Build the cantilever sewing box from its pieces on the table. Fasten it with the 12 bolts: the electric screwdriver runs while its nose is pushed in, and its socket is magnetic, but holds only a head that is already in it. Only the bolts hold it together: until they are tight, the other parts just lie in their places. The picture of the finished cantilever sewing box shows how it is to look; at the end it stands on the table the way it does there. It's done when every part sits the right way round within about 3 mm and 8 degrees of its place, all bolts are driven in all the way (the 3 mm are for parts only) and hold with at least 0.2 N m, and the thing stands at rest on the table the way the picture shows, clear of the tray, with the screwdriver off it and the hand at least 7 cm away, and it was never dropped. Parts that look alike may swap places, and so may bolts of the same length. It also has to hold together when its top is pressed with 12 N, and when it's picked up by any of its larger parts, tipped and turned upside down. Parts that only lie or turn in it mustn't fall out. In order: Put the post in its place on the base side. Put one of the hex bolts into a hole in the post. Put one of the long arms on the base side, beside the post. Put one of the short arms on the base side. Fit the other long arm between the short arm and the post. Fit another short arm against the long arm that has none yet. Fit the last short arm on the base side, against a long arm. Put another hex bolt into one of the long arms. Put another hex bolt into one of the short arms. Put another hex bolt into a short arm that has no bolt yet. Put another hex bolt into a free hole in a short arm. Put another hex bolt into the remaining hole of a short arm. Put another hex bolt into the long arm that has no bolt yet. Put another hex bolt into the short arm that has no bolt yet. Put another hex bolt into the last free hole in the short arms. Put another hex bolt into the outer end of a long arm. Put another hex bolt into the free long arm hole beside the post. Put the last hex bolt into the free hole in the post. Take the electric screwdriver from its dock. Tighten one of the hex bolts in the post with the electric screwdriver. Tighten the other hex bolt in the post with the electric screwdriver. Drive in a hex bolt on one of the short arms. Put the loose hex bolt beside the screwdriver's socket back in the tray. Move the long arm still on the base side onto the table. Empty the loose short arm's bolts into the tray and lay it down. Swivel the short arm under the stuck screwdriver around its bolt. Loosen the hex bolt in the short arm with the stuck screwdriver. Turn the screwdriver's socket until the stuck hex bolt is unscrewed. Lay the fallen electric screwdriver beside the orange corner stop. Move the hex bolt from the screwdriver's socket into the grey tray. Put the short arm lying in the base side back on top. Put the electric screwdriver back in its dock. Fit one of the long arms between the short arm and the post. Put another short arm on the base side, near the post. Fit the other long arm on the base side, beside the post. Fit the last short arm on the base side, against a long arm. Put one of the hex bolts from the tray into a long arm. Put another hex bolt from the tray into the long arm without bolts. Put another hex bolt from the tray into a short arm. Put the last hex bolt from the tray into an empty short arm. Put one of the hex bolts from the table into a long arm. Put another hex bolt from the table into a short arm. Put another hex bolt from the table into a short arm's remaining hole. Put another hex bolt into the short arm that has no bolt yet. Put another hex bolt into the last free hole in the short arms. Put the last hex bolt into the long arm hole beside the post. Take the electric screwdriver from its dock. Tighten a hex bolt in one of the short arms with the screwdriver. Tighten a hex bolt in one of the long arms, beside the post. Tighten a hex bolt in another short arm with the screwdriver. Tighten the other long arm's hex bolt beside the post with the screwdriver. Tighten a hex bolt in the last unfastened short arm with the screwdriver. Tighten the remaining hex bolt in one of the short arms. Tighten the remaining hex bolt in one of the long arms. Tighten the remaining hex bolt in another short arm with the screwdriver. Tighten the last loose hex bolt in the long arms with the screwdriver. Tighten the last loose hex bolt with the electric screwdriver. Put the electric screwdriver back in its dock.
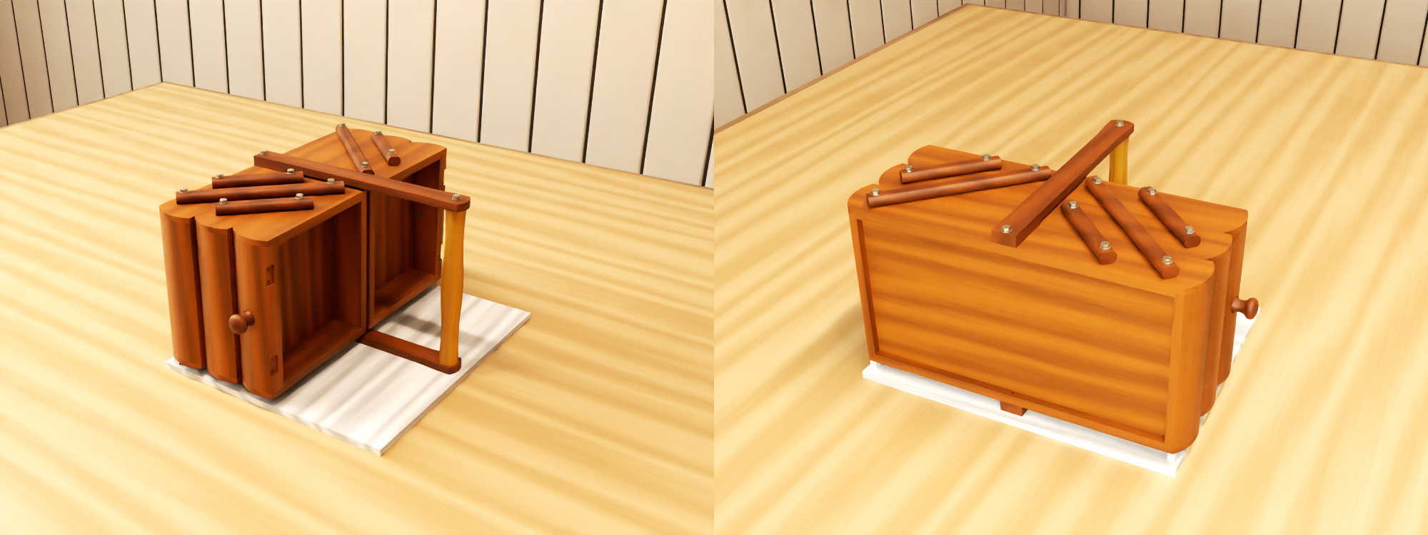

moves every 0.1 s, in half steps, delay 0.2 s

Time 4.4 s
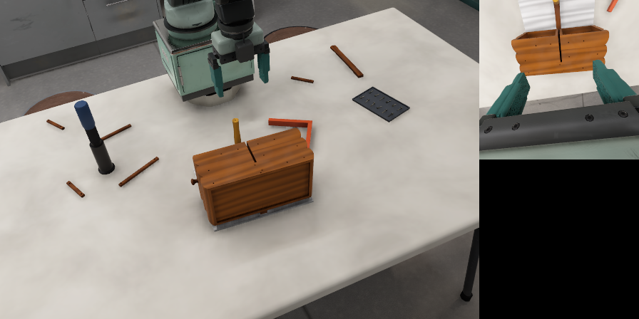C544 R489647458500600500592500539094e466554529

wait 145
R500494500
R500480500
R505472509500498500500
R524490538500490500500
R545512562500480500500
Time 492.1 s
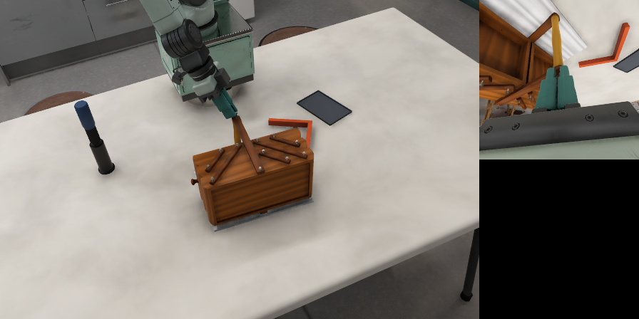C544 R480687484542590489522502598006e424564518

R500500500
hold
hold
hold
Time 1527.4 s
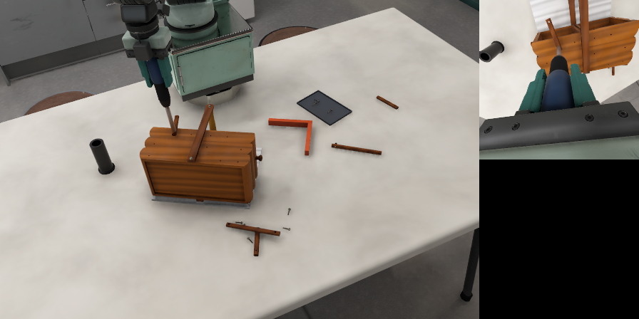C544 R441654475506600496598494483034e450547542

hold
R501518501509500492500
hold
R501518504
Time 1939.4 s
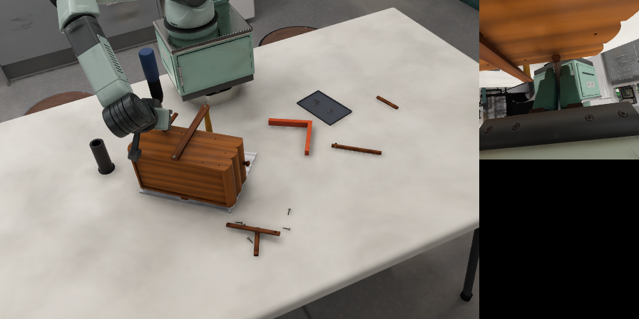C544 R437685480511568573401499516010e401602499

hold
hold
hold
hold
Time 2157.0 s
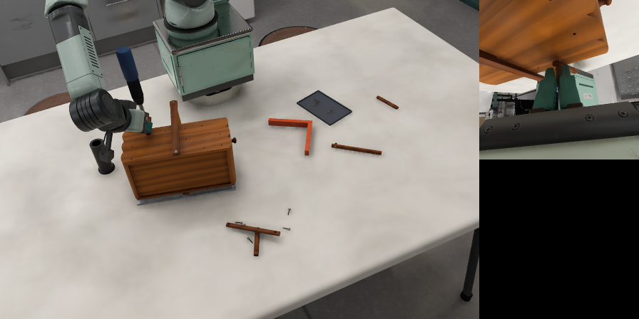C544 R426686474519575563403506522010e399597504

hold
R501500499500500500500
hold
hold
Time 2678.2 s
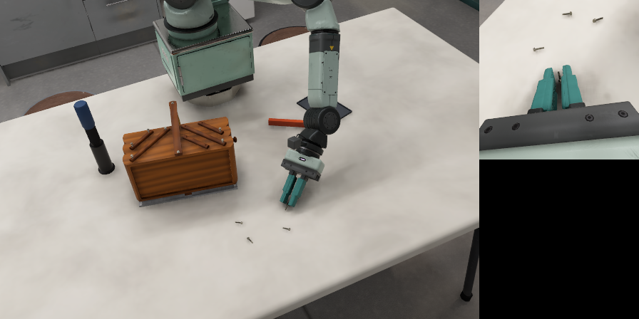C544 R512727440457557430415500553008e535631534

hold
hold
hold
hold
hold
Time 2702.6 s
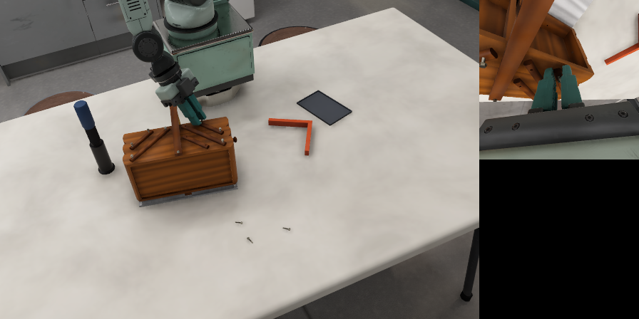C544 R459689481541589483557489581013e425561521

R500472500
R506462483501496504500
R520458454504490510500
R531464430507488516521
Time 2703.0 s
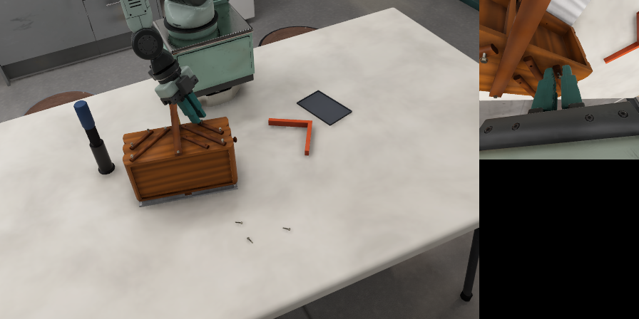C544 R459685481541590483557489581013e431558524

R537476416508486520500
R538492412506484521500
R541502409508482523500
R538518412506484521500
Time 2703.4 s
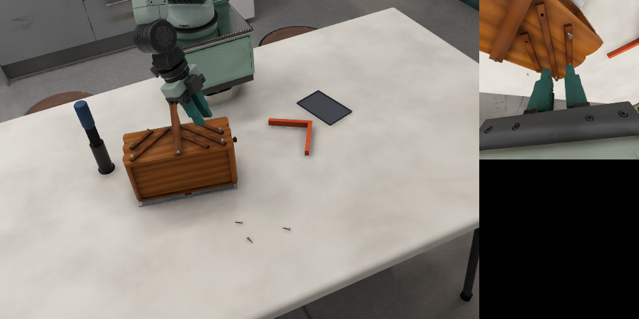C544 R466679465531595491549492587034e449559518

R537538416504484521500
R529560429501486518500
R526578440501490516500
R521590450501492513500
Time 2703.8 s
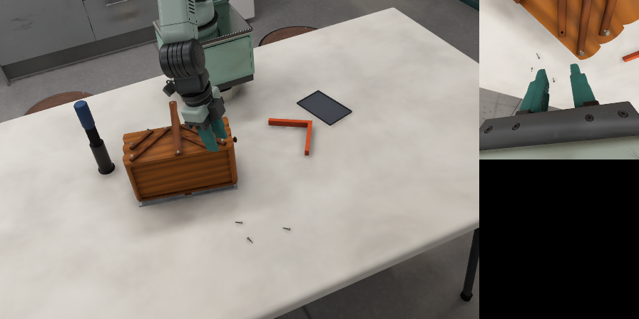C544 R475684447516599498539496592034e462571505

R518594458501492510500
R515592461500492508500
R514592462500492508500e535586459
R512580466498494507500
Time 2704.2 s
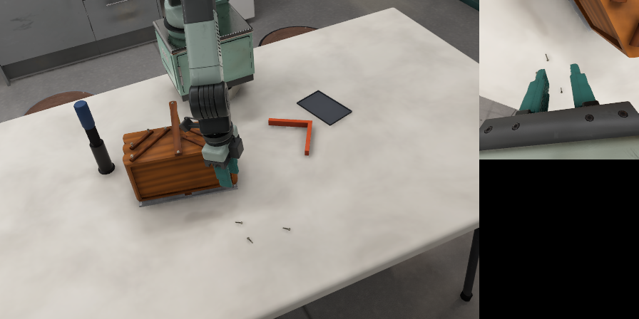C544 R479704436506600500533498594034e470590492

R512570472498496507500
R509554480498496504500
R503538492
R499520496
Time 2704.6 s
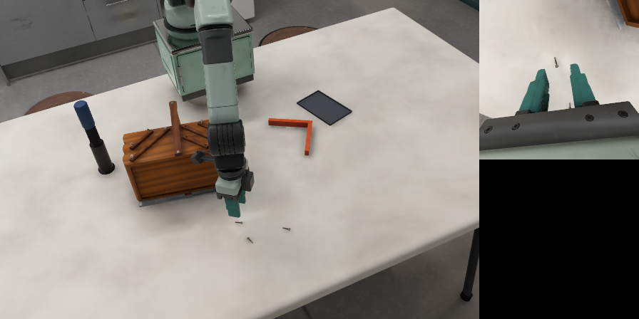C544 R482720429500600500528500596034e476606487

R500508500
hold
hold
hold
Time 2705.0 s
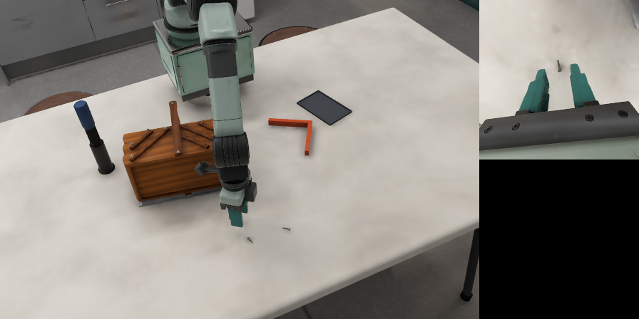C544 R482724429500600500528500596034e476608486

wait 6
R500500500500500500480
R500508500
R500516500500498500500
R500520500
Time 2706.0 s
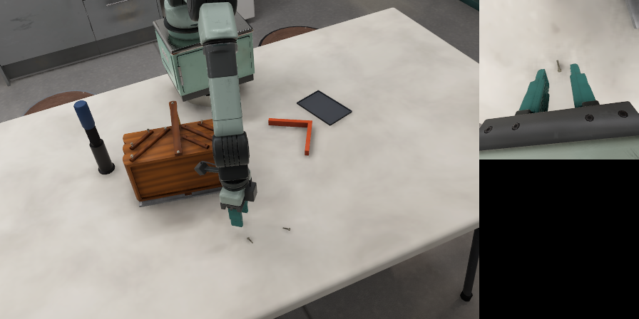C544 R482725429500600500528500596021e476608486

R500518500500498500500
R500514500
R500510500
R500510500
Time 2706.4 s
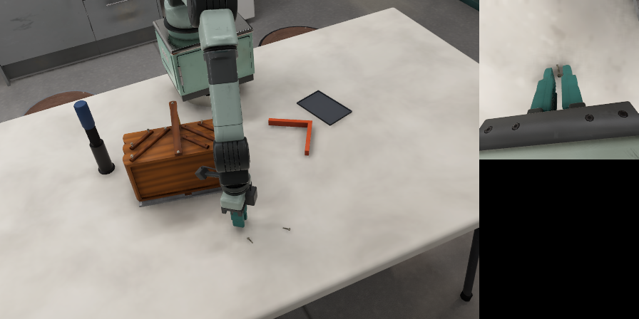C544 R482729429500600500526500596014e476611485

R500508500
hold
hold
hold
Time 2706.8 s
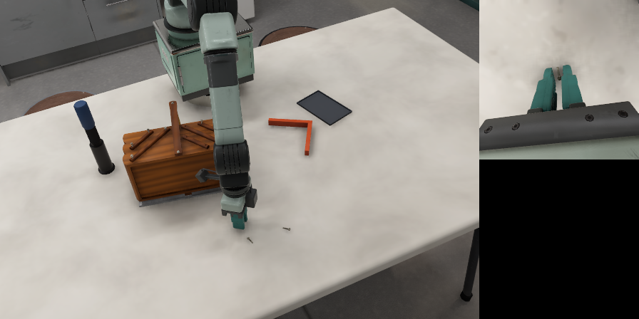C544 R482730429500600500526500596014e476612485

hold
Re486500497
R500502500500500500486
hold
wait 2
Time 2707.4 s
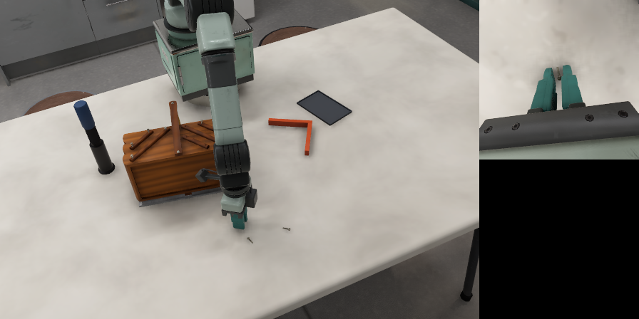C544 R482730429500600500526500596011e474612484

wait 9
R500498500
R501488501
R504478502500496500500
R508476503500488500500
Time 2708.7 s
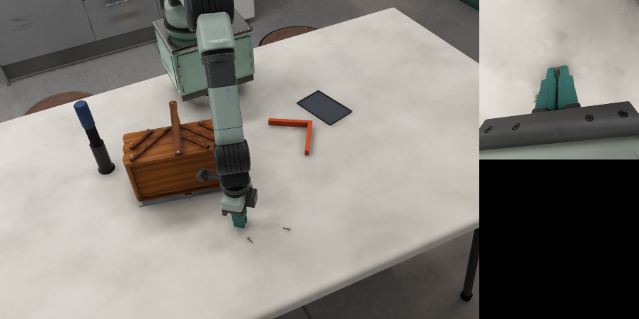C544 R482729429500600500526500596006e474611484

R517476506500476500500
R529474511501460501500
R542476516501448501500
R546482517500442500500
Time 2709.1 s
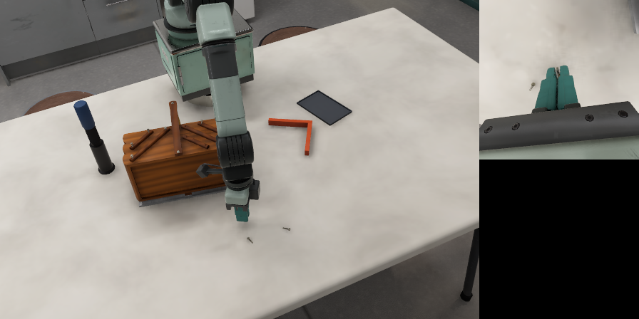C544 R486724430500600500508500600006e475606486

R549490517500438500500
R549494517500436500500
R547500519500436500500
R547504519500436500500
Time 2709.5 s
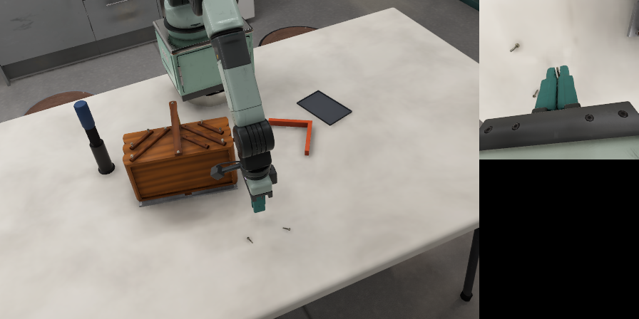C544 R497721434500600500462500592006e477604488

R547510519501438499500
R543514514501442499500
R538518514499448499500
R532520514499456499500
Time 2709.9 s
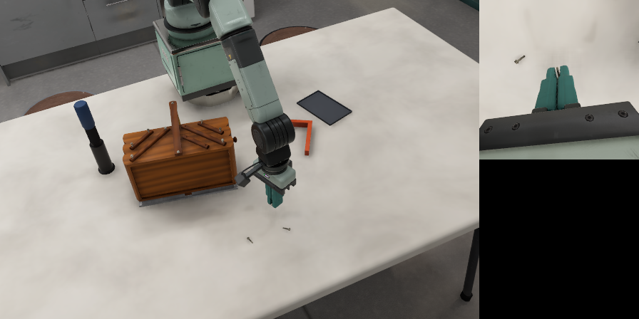C544 R507723438500600501424500565006e479606488

R524520511500468500500
R515520505500482500500
R507518502
R501510501500498500500
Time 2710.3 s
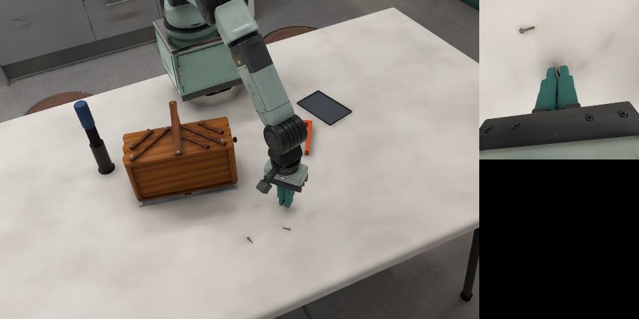C544 R512727441500600500410500544006e480608487

R500502500
hold
hold
hold
hold
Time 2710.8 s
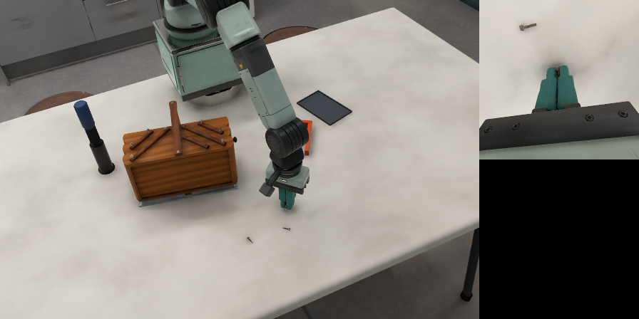C544 R513728441500600500409500542006e481610487

R500504500
R500506500
R500506500
R500506500
R500506500
R500504500
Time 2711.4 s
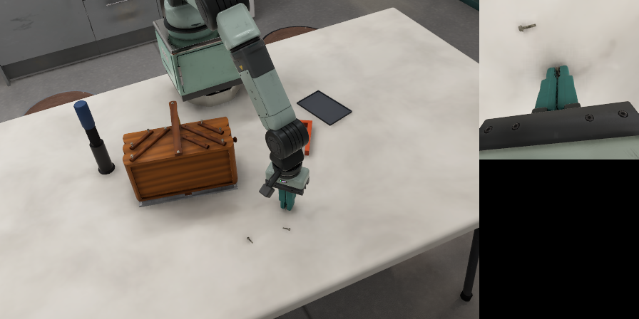C544 R513729441500600500409500542006e481611487

R500504500
R500500500
hold
hold
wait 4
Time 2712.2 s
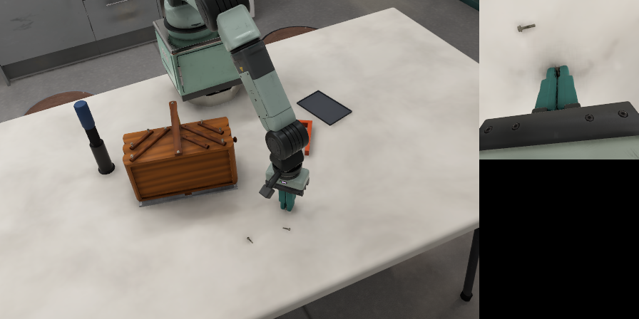C544 R513730441500600500409500542006e481611487

hold
hold
hold
R500500500500500500514
R500500500500500500508
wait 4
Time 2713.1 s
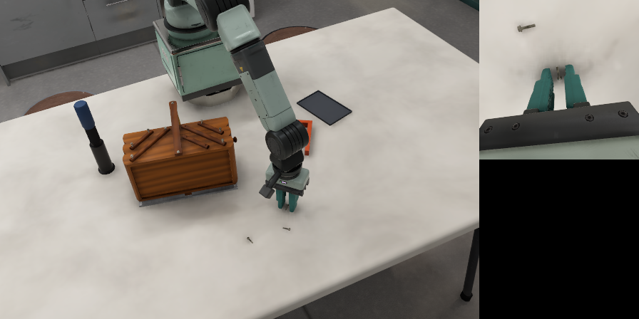C544 R513730441500600500409500542014e481611487

R500494500
R500478500497500503500
R497470500491500511500
R494472497478500526500
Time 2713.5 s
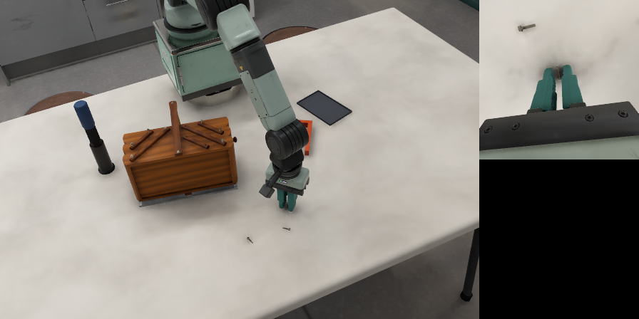C544 R512728441499600499409500542014e482610487

R493476496465500538514
R492476494456498544500
R493474493452498545500
R495474494448498541500
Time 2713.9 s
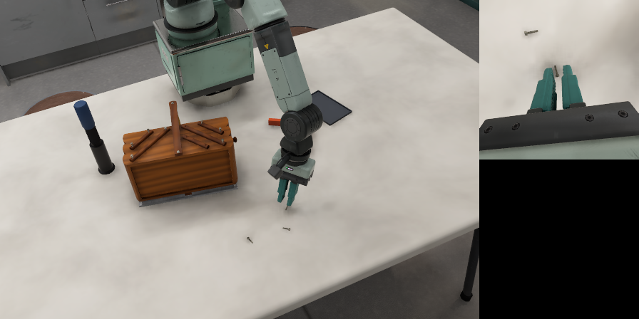C544 R511723440475594476411487543019e503605501

R500478497444494536500
R503484497441494525500
R507492499446496510500
R508502503461498493500
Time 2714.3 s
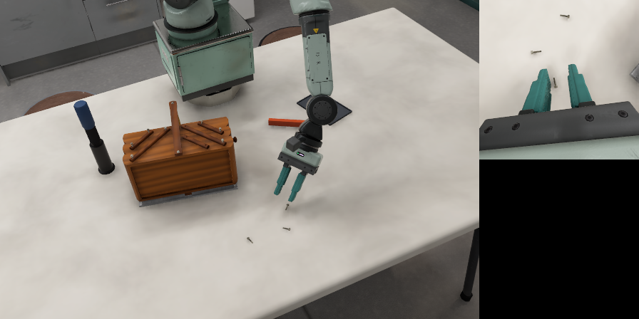C544 R510718439456568441413485547028e530617527

R507514504476498486500
R504520502489498491500
R500520500
hold
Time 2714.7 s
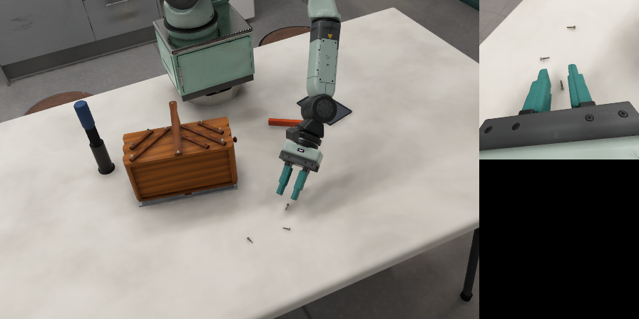C544 R512720440461558428412500548028e538631542

hold
hold
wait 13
R500504500500500500485
R501512501
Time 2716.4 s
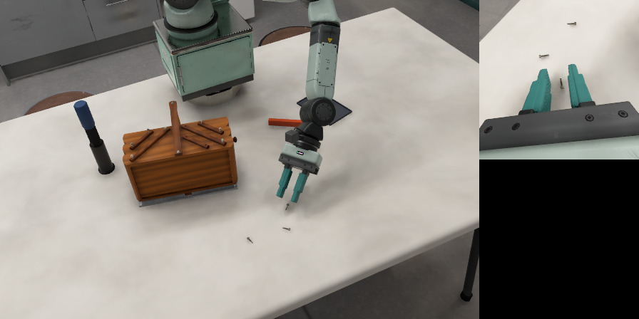C544 R512722440461557428412500548028e538633542

R501516501
R501518501500498500500
R500518500
R500514500
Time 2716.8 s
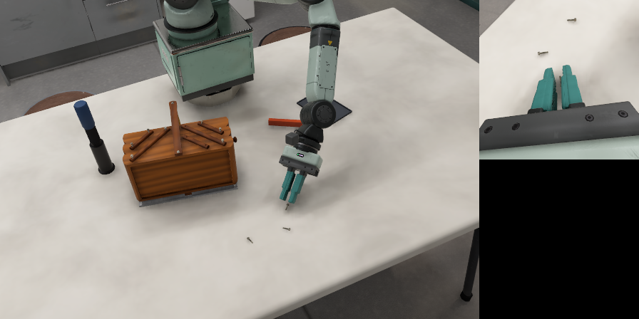C544 R512724440461557428412500548013e538634542

R500510500
R501508501
R500506500
hold
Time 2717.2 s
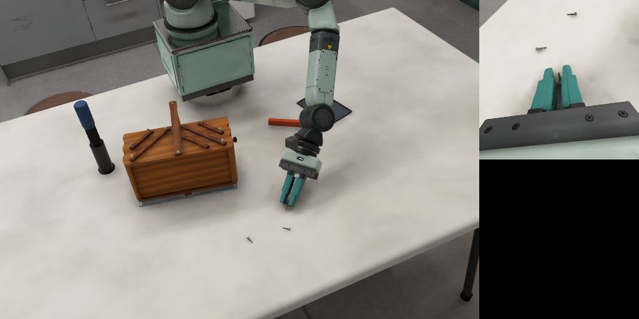C544 R512727440462557428412500547013e538638542

hold
hold
hold
hold
R500504500500500500487
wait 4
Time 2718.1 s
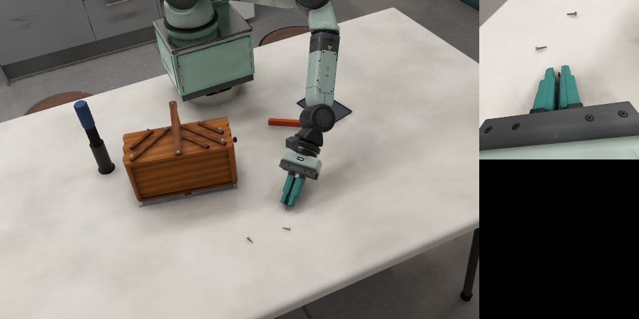C544 R512727440461557427412500547006e538638542

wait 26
R500494500501500499500
R499478501501502499500
R489458505504514496500
R473444515512534492500
R461434523519550488500
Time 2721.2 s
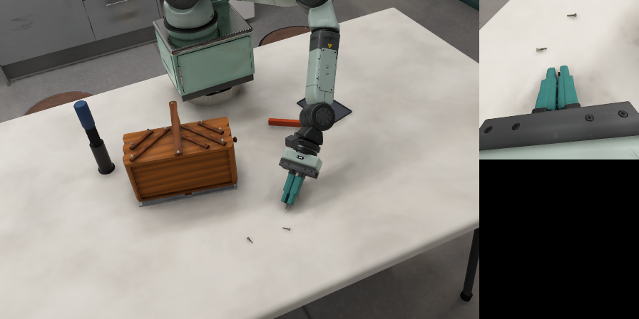C544 R512724440461558429413500549006e537631540

R458432525520558484500
R459434527518560481500
R459430530516562479500
R462432530515560478500
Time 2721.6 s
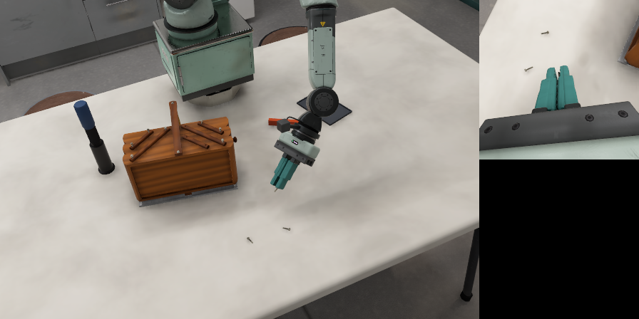C544 R503710445445570455436501577006e524606524

R462430530512562475500
R465430530509562475500
R465428527507562475500
R467434526504560475500
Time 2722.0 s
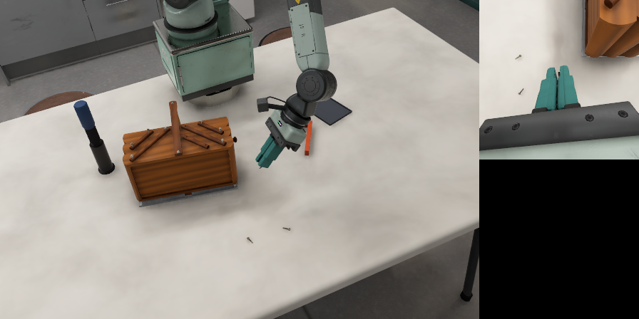C544 R495695451446583487477500597006e509589516

R467440526501562475500
R468450524498562474500
R470462520494560476500e449454507
R468476519491560476500
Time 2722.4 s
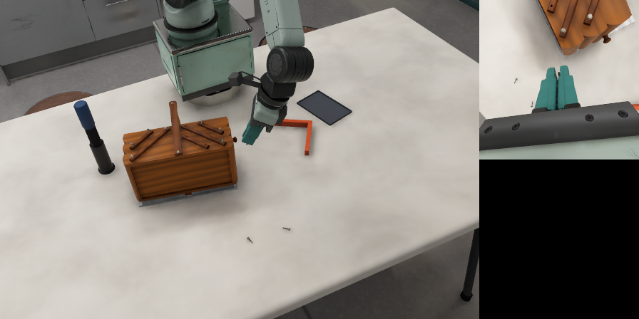C544 R488681457463592510522499597006e495577515

R470488517488560476500
R471494516485560478500
R470498515482560481500
R467500514481560482500
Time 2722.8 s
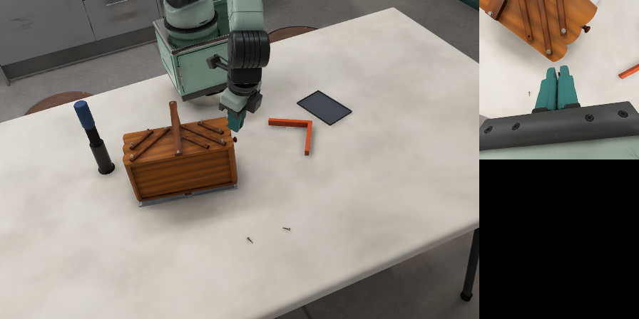C544 R482676461486598514563498578006e485568517

R466500510479560484500e471470524
R466500507478558488500
R464500506476560492500
R463500504475558493500
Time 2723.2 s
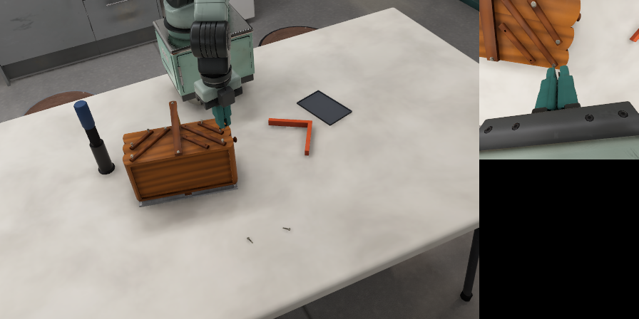C544 R474676463503600501591496542006e478561523

R462500506475558496500
R460502507475560499500
R459504511474558502500
R456506517474556505500
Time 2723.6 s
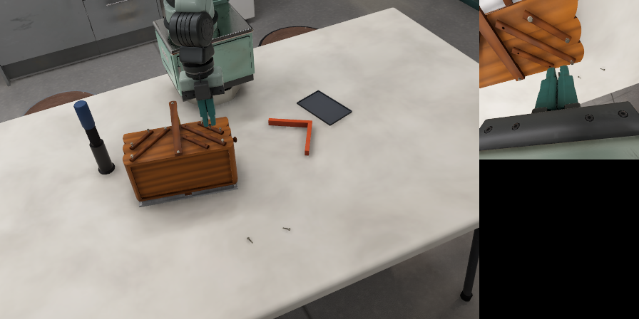C544 R466677464503598480600496498006e474556529

R458508520476554506500
R461512517480550508500
R468516513486542508500
R477520511490528507500
